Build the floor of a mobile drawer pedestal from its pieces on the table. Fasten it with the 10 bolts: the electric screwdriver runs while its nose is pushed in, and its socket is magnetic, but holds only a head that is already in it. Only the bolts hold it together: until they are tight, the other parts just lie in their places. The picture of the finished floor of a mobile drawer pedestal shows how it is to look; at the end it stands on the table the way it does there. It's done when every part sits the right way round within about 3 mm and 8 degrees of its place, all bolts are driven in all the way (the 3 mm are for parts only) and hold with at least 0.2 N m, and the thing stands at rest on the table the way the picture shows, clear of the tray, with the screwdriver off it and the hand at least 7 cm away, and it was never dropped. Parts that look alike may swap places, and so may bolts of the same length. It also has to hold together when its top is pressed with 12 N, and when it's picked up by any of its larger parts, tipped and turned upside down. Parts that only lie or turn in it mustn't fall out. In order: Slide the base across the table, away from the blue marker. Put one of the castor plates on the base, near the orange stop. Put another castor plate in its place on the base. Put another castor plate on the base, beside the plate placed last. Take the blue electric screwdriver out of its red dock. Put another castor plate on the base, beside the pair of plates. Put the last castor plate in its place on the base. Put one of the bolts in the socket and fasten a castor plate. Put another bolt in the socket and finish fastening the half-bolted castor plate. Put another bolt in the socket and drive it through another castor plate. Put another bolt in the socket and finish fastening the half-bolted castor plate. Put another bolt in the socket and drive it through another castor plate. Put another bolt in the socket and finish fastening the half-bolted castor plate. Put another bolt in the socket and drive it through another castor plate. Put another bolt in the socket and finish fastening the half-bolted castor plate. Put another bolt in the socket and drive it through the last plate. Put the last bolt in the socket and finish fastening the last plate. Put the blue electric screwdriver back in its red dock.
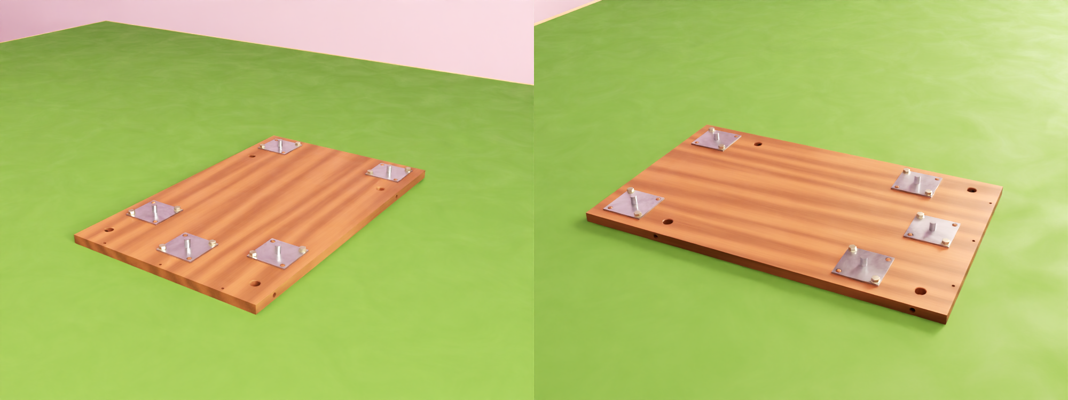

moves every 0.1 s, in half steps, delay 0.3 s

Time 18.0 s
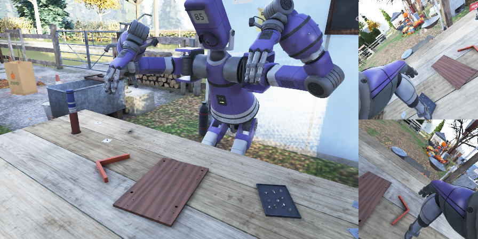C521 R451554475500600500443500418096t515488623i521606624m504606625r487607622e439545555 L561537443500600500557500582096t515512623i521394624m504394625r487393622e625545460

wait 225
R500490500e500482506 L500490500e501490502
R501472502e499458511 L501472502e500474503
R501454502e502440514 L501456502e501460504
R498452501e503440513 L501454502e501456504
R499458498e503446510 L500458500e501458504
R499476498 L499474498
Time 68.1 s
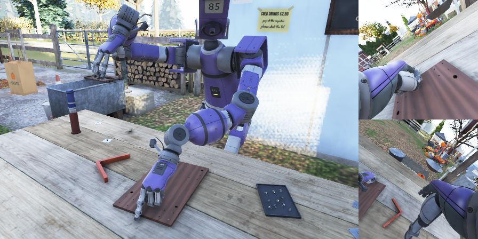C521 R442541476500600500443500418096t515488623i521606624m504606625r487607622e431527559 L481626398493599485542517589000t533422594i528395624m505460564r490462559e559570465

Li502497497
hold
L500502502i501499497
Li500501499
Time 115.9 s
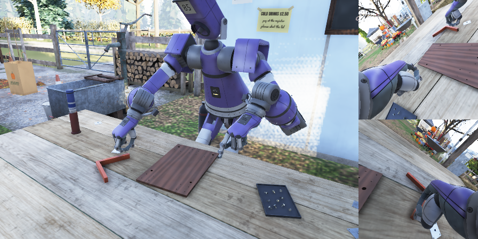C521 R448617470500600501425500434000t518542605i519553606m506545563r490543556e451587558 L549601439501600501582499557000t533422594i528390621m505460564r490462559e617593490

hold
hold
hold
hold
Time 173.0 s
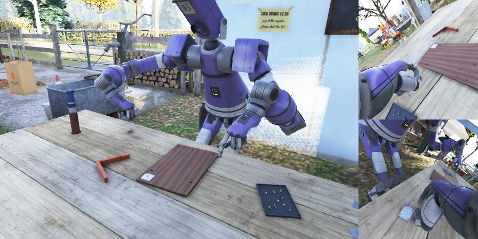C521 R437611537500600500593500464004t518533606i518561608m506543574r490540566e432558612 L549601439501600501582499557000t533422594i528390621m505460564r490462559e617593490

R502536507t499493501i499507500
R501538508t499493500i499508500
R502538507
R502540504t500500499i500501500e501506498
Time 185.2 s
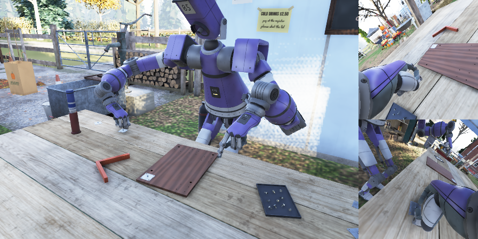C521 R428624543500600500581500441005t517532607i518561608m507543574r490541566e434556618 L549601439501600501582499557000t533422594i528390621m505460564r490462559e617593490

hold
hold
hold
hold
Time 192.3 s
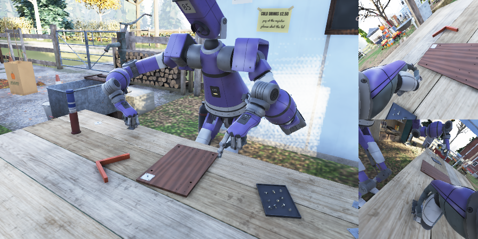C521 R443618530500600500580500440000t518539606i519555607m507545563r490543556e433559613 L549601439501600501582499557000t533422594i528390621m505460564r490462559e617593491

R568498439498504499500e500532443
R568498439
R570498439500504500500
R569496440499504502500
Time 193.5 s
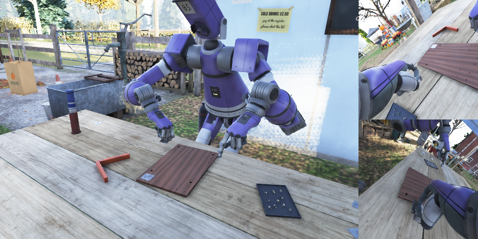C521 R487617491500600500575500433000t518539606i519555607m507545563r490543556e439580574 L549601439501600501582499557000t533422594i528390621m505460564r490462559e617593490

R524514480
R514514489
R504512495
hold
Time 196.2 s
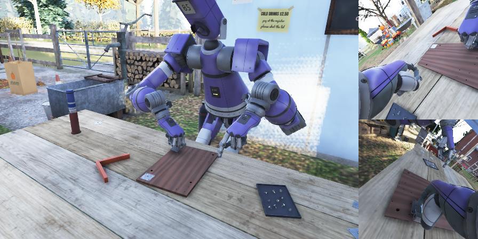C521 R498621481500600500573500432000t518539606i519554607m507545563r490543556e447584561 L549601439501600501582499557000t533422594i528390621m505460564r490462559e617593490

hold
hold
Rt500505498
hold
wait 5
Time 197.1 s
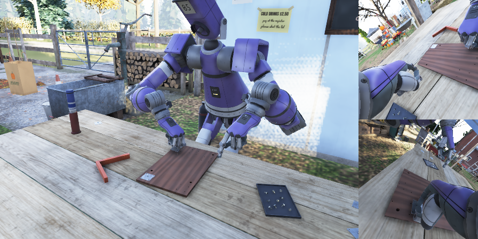C521 R498621481500600500573500432000t518539606i519554607m507545563r490543556e447584561 L549601439501600501582499557000t533422594i528390621m505460564r490462559e617593490

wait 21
R500502500499500502500
R500504500496500502500
R500506503493502505500
R502510504488502508500
R500512503488502508500
R499510502492502507500
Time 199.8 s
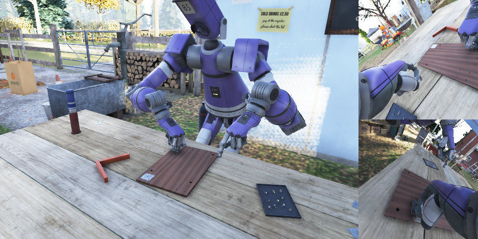C521 R498621481499600499573500432000t518539606i519554607m507545563r490543556e447585562 L549601439501600501582499557000t533422594i528390621m505460564r490462559e617593490

R500508500
R500506500499500502500
R500506500
hold
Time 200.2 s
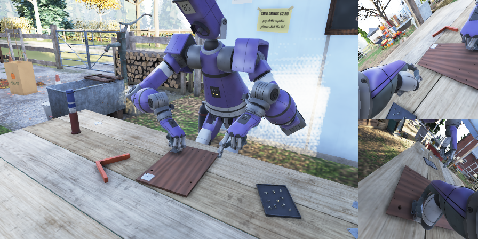C521 R497623482494600492572499431000t518539606i519554607m507545563r490543556e447586565 L549601439501600501582499557000t533422594i528390621m505460564r490462559e617593490

R500504500
hold
hold
hold
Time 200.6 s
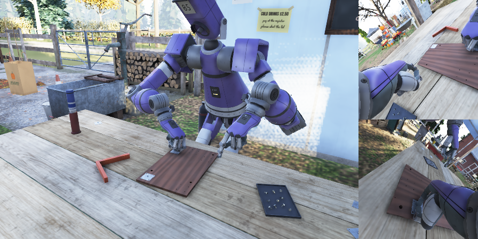C521 R497624481493599491572499431000t518539606i519554607m507545563r490543556e447587565 L549601439501600501582499557000t533422594i528390621m505460564r490462559e617593490

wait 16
Rt501502499i501497498
Rt500499500i500499500
Ri500501500
Rt500498500i500502500
Rt500497500i500503500
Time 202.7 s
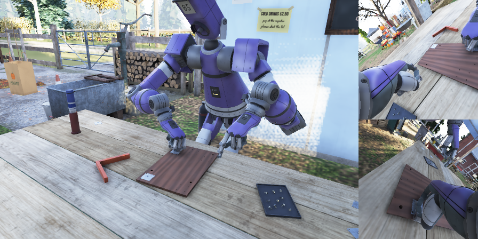C521 R497624481493599491572499431000t518539606i519554607m507545563r490543556e447587565 L549601439501600501582499557000t533422594i528390621m505460564r490462559e617593490

Rt500497500i500503500
Rt500496500i499504500m500499503r500499503
Ri499504500m500499507r500499505
Rm500498507r500499505
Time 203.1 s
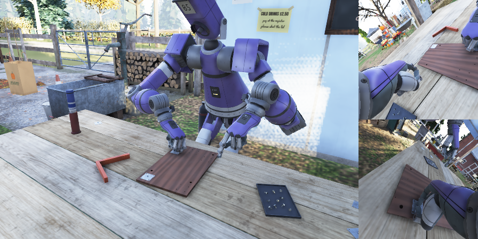C521 R497625482493599491572499431000t518537606i519556608m507545563r490543556e447587565 L549601439501600501582499557000t533422594i528390621m505460564r490462559e617593490

Rm499500506r500499506
Rm499500505r500499505e494492498
R500496500r500499504
R498490499r500499503
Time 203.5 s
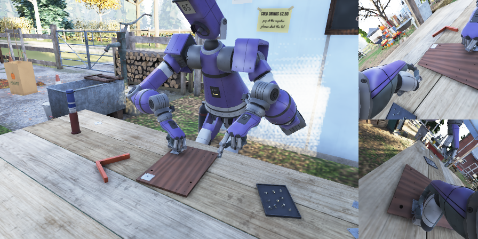C521 R497625482493599491572499431004t518533606i518561608m507543569r490542560e447587565 L549601439501600501582499557000t533422594i528390621m505460564r490462559e617593490

R500482500
R498470499
R497460495
R495456493m500501501
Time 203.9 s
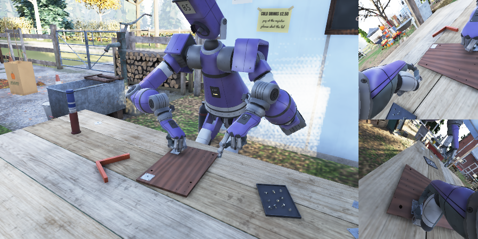C521 R497624481493599491572499431005t518533606i518562608m506543573r490540565e446585565 L549601439501600501582499557000t533422594i528390621m505460564r490462559e617593490

R497460495
R497468495
R497480497
R498488499
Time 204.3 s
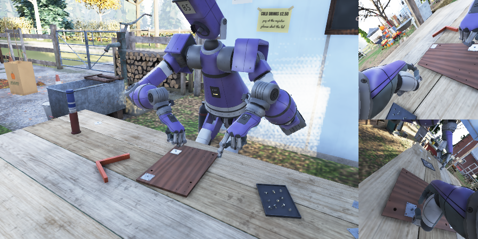C521 R497616481493599491572499431005t518533606i518562608m506543573r490540566e445583563 L549601439501600501582499557000t533422594i528390621m505460564r490462559e617593490

hold
hold
hold
hold
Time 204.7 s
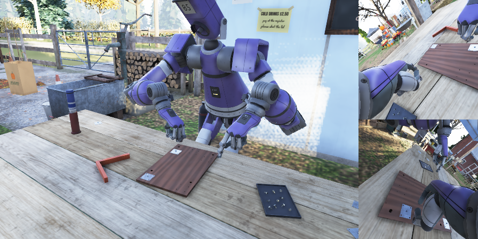C521 R496611480493599491572499431005t518533606i518562608m506544574r490540566e444581561 L549601439501600501582499557000t533422594i528390621m505460564r490462559e617593490

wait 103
R496498499500502500500
R490496497500506497500
R481496495499512494500e503512513
R471494495499518492500e508522519
R460492496498522490500e507524526
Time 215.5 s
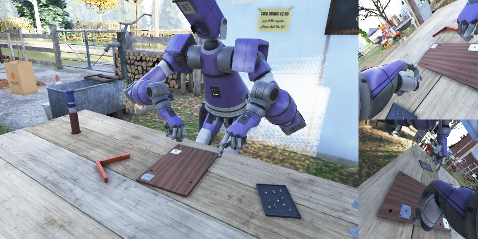C521 R496611480493599491571499430005t518533606i518562608m506544574r490540566e444581561 L549601439501600501582499557000t533422594i528390621m505460564r490462559e617593490

R444492496497530487500e508526535
R430496500499536486500e510528542
R414500505499542486500e512530548
R401504515500546487500e513532554
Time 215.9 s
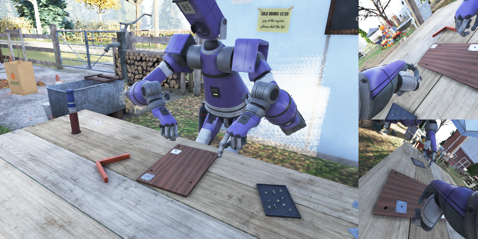C521 R489610479498600491561494421005t518533606i518562608m506544574r490540566e445584565 L549601439501600501582499557000t533422594i528390621m505460564r490462559e617593490

R385508528501552486500e516532559
R374514542503556487500e518530566
R367518559504558488500e519524569
R360524577506560489500e519520575
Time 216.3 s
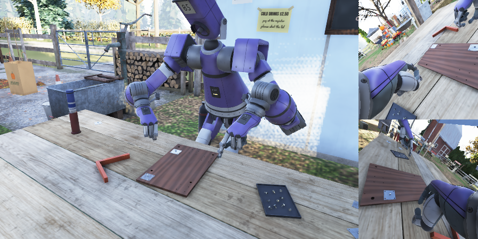C521 R471610481506599490533488406005t518533606i518562608m506544574r490540566e447590574 L550601439501600501582499557000t533422594i528390621m505460564r490462559e617593490

R355526596508562491500e521516579
R359524610508562493500e524512576
R365522625510562498500e524506576
R374518637511560499500e522500574
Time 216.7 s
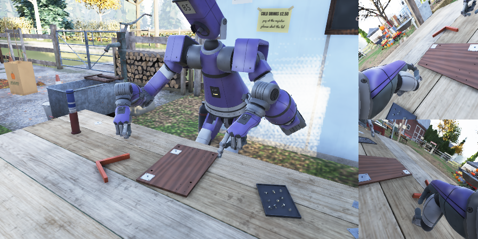C521 R442614495511599489490490401005t518533606i518562608m506544574r490540566e451595589 L549601439501600501582499557000t533422594i528390621m505460564r490462559e617593490

R384514643513556500500e520494570
R396506645512554502500
R406498645512552504500e518488564
R423492636511546506500
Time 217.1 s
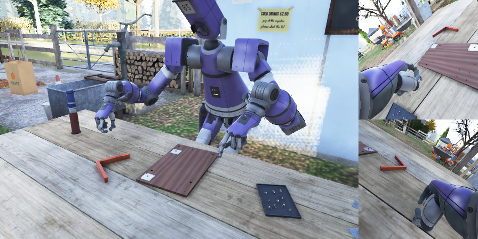C521 R415618521510599491449497414005t518533606i518562608m506544574r490540566e456597606 L549601439501600501582499557000t533422594i528390621m505460564r490462559e617593490

R438486625511540506500
R448482612511534506500
R459482595508528506500
R470484576506522505500e507486529
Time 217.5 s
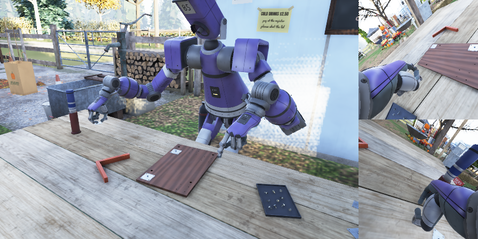C521 R396617551505600495422501437005t518533606i518562608m506544574r490540566e460595619 L549601439501600501582499557000t533422594i528390621m505460564r490462559e617593490

R478488552505516504500
R488492531503510503500
hold
R500500503
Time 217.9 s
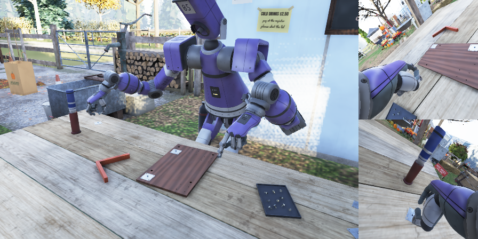C521 R388614570501600499412500453005t518533606i518562608m506544574r490540566e462592626 L549601439501600501582499557000t533422594i528390621m505460564r490462559e617593490

hold
hold
hold
hold
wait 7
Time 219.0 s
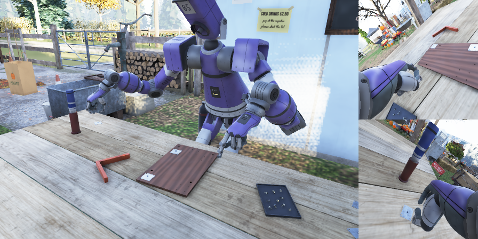C521 R387613572500600500410500456005t518533606i518562608m506544574r490540566e463591628 L549601439501600501582499557000t533422594i528390621m505460564r490462559e617593490

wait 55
R500502500
R501504498
R500514497
R501528496
R501540496
R502544494502502501500
R502544494
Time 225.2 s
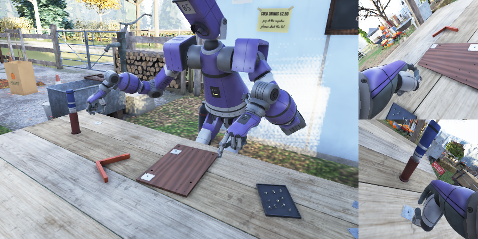C521 R387614572500600500410500456005t518533606i518562608m506544574r490540566e463592628 L549601439501600501582499557000t533422594i528390621m505460564r490462559e617593490

R501534496
R501526498
R500516500
R500508500
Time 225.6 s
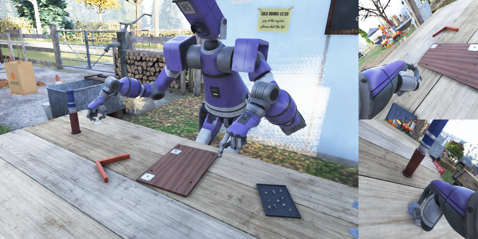C521 R388624571500600501410500457005t518533606i518562608m506544574r490540566e466594626 L549601439501600501582499557000t533422594i528390621m505460564r490462559e617593490

hold
R501502498
hold
R500500500
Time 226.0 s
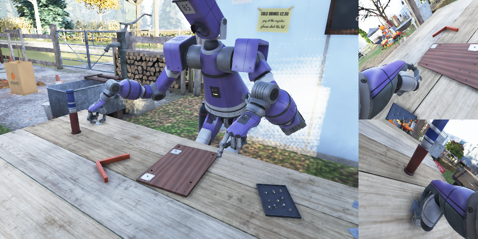C521 R388627571500600500410500457005t518533606i518562608m506544574r490540566e467595626 L549601439501600501582499557000t533422594i528390621m505460564r490462559e617593490

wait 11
R500502500
Rt499501500i500499500
Rt500502499i501498499m500500499r500500499
Rt500505498i501495498m500500497r500500497
Rt501505498i501495498
Rt500504498i500496498m500500497r500500497
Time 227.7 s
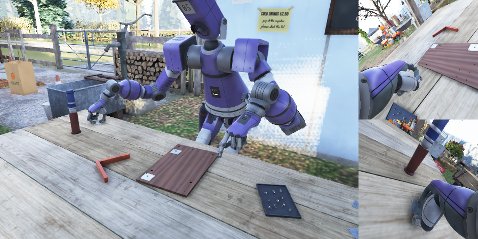C521 R388627571500600500410500457005t518533606i518561608m506544574r490540566e467595626 L549601439501600501582499557000t533422594i528390621m505460564r490462559e617593490

Rt500503499i500497499m500500497r500500497
Rt500501500i500499500m500500497
Rt500502500i500498500m500500497r500500497
Rm500500497r500501497
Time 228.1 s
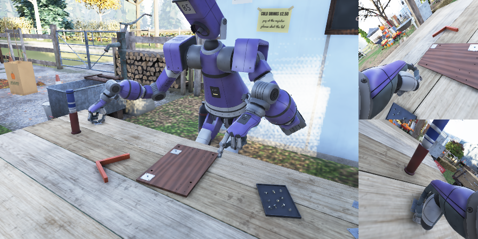C521 R388627571500600500410500457000t518538604i519557606m506544571r490540563e467595626 L549601439501600501582499557000t533422594i528390621m505460564r490462559e617593490

Rt500503499i500497499m500500497
Rt500503499m500500497r500501497
Ri500496499m500500497
Rt500503499m500501498r500501498
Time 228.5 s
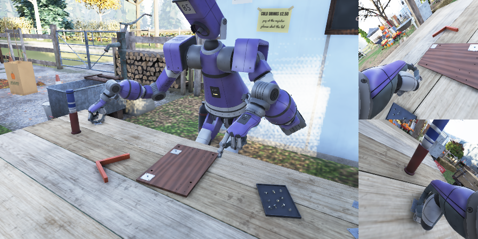C521 R388627571500600500410500457000t518539604i519556606m506544567r490540560e467595626 L549601439501600501582499557000t533422594i528390621m505460564r490462559e617593490

R500502500m500501498
Rt501504499r500502499
hold
Ri501496498
Rt500504498
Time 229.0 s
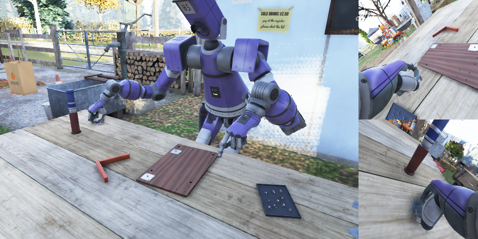C521 R388627571500600500410500457000t518539605i519555607m506545563r490542556e467595626 L550601439501600501582499557000t533422594i528390621m505460564r490462559e617593490

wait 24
Rt500504499
hold
R500500500
R500496500
R500492500i501495498
R504482498500498500500
R507472495500496500500t501504498
R517466488500492500500t501505497
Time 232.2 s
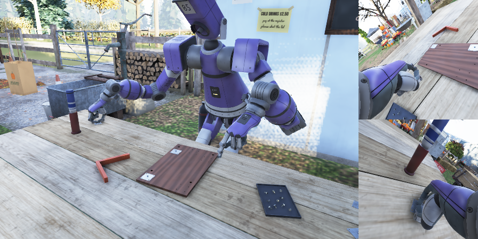C521 R388627571500600501410500457000t518540605i519556607m506545562r490543556e467595626 L549601439501600501582499557000t533422594i528390621m505460564r490462559e617593490

R528466481500488500500i500495497
R542474470500480500500
R556482460500474500500
R567492452500468497500
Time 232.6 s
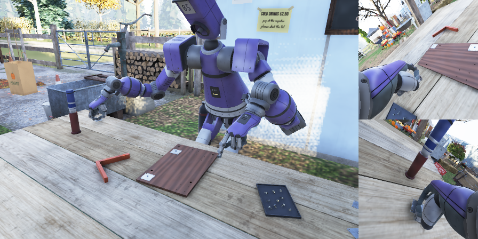C521 R390621569500600500412500453000t518539606i520555607m506545562r490543556e466594627 L549601439501600501582499557000t533422594i528390621m505460564r490462559e617593490

R573496448500464497500
R577500446498464499500
R577500446500464500500
R580500446500462500500
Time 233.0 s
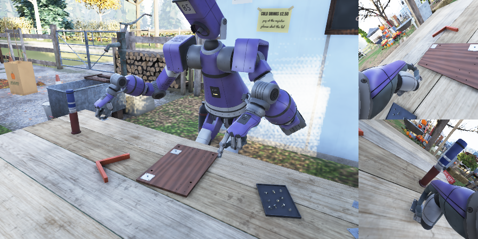C521 R403618560500600501423500436000t518539606i519555607m506545562r490543556e467593629 L549601439501600501582499557000t533422594i528390621m505460564r490462559e617593490

R580498446498462499500
R578500448498462499500
R578500445500462497500
R575498445501464498500
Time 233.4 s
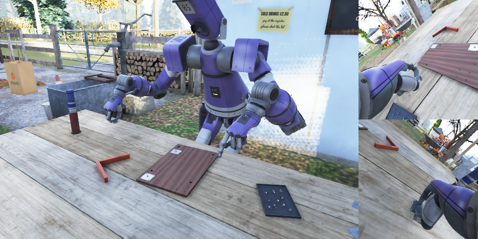C521 R419618549499600501442500418000t518539606i519555607m506545562r490543556e468593630 L549601439501600501582499557000t533422594i528390621m505460564r490462559e617593490

R575498445498464499500
R577498446498464499500e484508469
R578498445498462499500
R578496445500462500500
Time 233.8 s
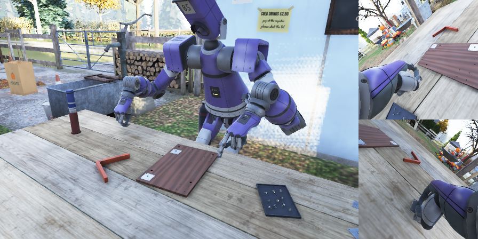C521 R435617538499600501466501406000t518539606i519555607m506545562r490543556e465593627 L549601439501600501582499557000t533422594i528390621m505460564r490462559e617593490

R577498446498462499500
R580498446500462497500
R577498446500464497500e490522436
R578498445498464499500
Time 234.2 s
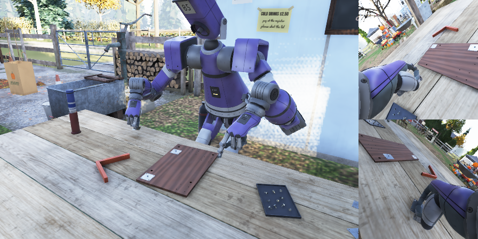C521 R451617526499600501493501400000t518539606i519555607m506545562r490543556e461595620 L549601439501600501582499557000t533422594i528390621m505460564r490462559e617593490

R578498445498464499500
R578498445500462500500
R579498443500462500500
R578498445498462499500t500505498
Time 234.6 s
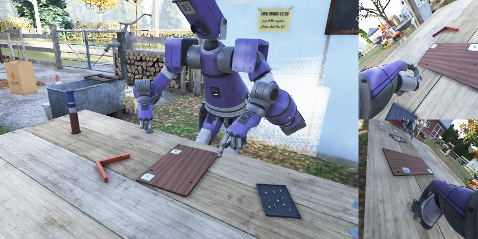C521 R465617516500600500516501401000t518540606i519555607m506545562r490543556e458598607 L549601439501600501582499557000t533422594i528390621m505460564r490462559e617593490

R578498445500462497500
R577500446501464498500e522510415
R578498445500464500500
R578498445498464499500
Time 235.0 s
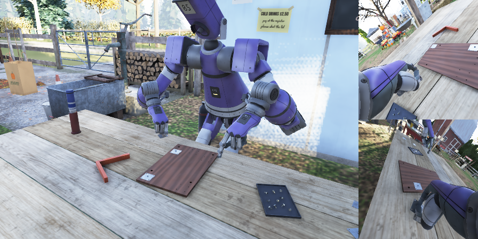C521 R484616504500600500545501410000t518540606i519555607m506545562r490543556e458602590 L549601439501600501582499557000t533422594i528390621m505460564r490462559e617593490

R577498446498464499500
R576500448498464499500
R568502454500468500500
R556508463500474500500
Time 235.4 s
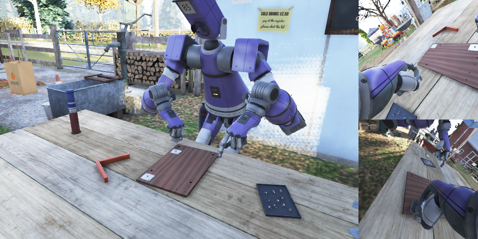C521 R500616492500600501567501425000t518540606i519555607m506545562r490543556e463603572 L549601439501600501582499557000t533422594i528390621m505460564r490462559e617593490

R544514471498480499500e506484461
R528516481498488499500
R514516489498492499500
R507512495
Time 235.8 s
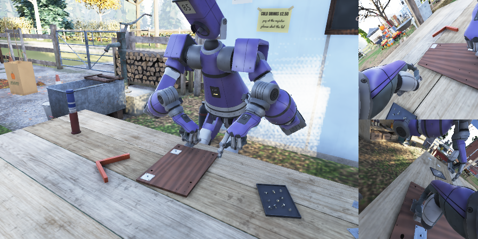C521 R512617484499600501580501440000t518540606i519555607m506545562r490543556e469600557 L550601439501600501582499557000t533422594i528390621m505460564r490462559e617593490

R504508498
hold
hold
hold
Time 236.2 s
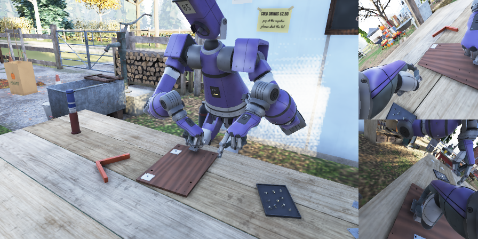C521 R516620481500600500584500446000t518540606i519555607m506545562r490543556e469599554 L549601439501600501582499557000t533422594i528390621m505460564r490462559e617593490

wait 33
Rt501505497
hold
hold
R500502500
R500504500496498502500
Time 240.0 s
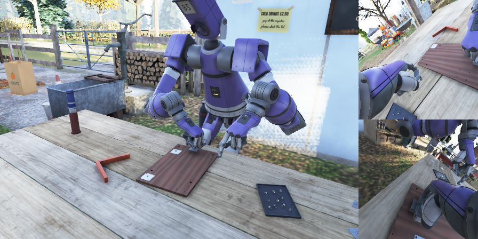C521 R517621481500600500584500446000t518540606i519555607m506545562r490543556e469599555 L549601439501600501582499557000t533422594i528390621m505460564r490462559e617593490

R499508502490496502500
R499512502486492504500
R499512502485492503500
R499510502487494503500
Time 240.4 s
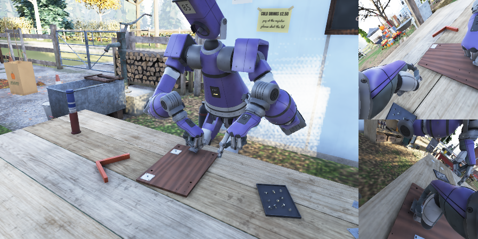C521 R517621481499600498585500447000t518540606i519555607m506545562r490543556e469599555 L549601439501600501582499557000t533422594i528390621m505460564r490462559e617593490

R500508500
R500508500
R500506500
R500504500
